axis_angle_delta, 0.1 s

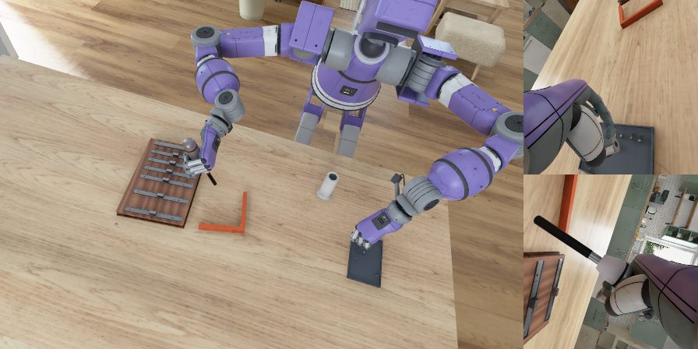R 600 -413 164, 54 -75 -39, 80 60 -5, 0, tips 36 64 102, 20 37 69, 5 36 69, -9 32 63. L 580 128 56, 0 15 -99, -60 79 12, 0, tips 18 -39 106, 20 -52 108, 6 -45 63, -10 -43 56. Base. Camera 1077 -156 902, -59 -5 -81, -26 96 13

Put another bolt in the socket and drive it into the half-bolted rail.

right position: 2.7 4.2 -1.7; rotation: 0.66 0.43 0.61 11.4; thumb: -0.1 0.2 -0.1; index: 0.2 0.9 -1.3; middle: 0.0 0.7 -1.1; ring: -0.1 1.0 -0.8
left position: -0.6 -4.0 0.2; rotation: 0.04 -0.20 -0.98 13.3; thumb: 0.0 -0.5 -0.2; index: 0.1 0.5 -0.3; middle: 0.0 0.0 0.0; ring: 0.0 0.1 0.0
